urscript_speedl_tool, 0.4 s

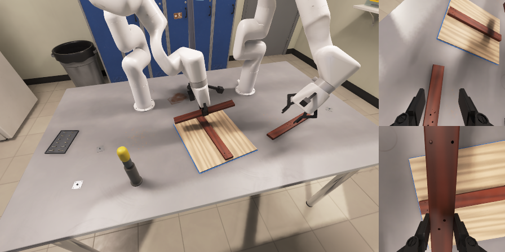R 60 546 662, 18 98 4, 22 0 -97, 40. L 460 534 598, -51 85 -10, -61 -28 74, 59. Camera 658, -1 71 71, 100 2 0

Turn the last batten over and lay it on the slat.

speedl(in_tool([-0.016, -0.085, 0.096, 0.04, -0.39, -0.39]), a=5) # right
rq_move(168) # right
speedl(in_tool([-0.213, -0.035, -0.007, 0.41, -0.82, 0.33]), a=5) # left
rq_move(86) # left
